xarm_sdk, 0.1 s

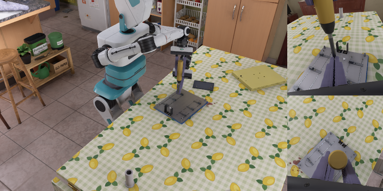R 422 46 252, 18 -38 -91, -91 -43 0, 31. L 414 64 99, 27 -83 -49, -95 -31 0, 2. Base. Camera 1045 -1211 1153, -46 65 -61, 82 57 -2
right.set_servo_cartesian([421.6, 45.5, 252.5, 179.9, -24.6, -64.8])
right.set_gripper_position(206)
left.set_servo_cartesian([414.3, 64.5, 98.6, 180.0, -60.8, -71.9])
left.set_gripper_position(11)
base.move(0.0, 0.0, 0.0)

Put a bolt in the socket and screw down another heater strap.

right.set_servo_cartesian([421.7, 45.7, 252.5, 180.1, -24.6, -64.9])
right.set_gripper_position(3)
left.set_servo_cartesian([413.8, 63.6, 98.6, 180.0, -60.8, -71.9])
left.set_gripper_position(110)
base.move(-0.1, 0.0, 0.0)
